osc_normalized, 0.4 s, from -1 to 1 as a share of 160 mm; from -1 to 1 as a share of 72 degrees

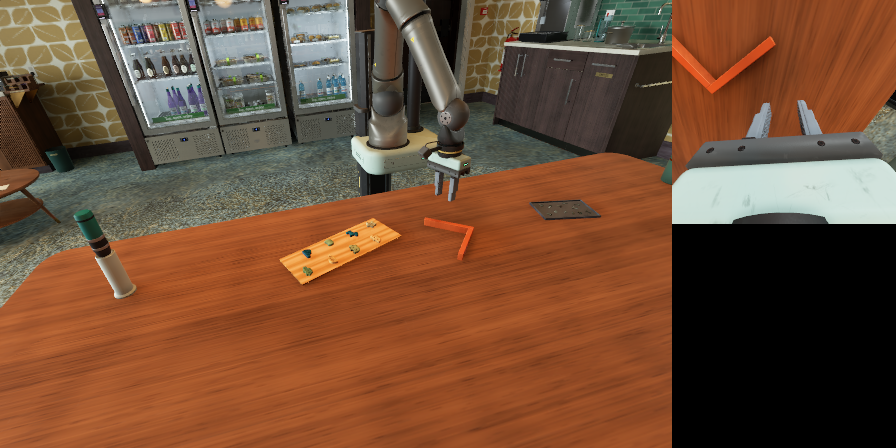R 442 26 67, 0 0 -100, -94 -33 0, 38. Base. Camera 1220 -442 522, -84 15 -53, 22 97 -8

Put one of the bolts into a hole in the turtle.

[0.008, 0.027, 0.006, 0.000, 0.000, 0.007, 0.82, -0.001, 0.003, 0.000]
